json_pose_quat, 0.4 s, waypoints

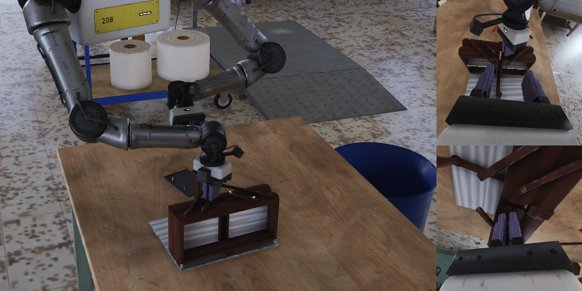R 468 37 179, 0 0 -100, 94 33 0, 6. L 310 84 274, 90 -26 -36, -27 -96 0, 54. Base. Camera 1778 -906 1174, -71 52 -46, 58 81 2
{"right": {"position": [0.468, 0.037, 0.179], "rotation": [0.001, -0.578, -0.816, 0.000], "gripper": 0.006}, "left": {"position": [0.310, 0.084, 0.274], "rotation": [0.079, 0.817, -0.113, 0.560], "gripper": 0.054}, "base": [0.000, 0.000, 0.000]}

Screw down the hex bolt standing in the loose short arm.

{"right": {"position": [0.469, 0.037, 0.179], "rotation": [0.003, -0.430, -0.903, -0.002], "gripper": 0.021}, "left": {"position": [0.309, 0.084, 0.274]}}
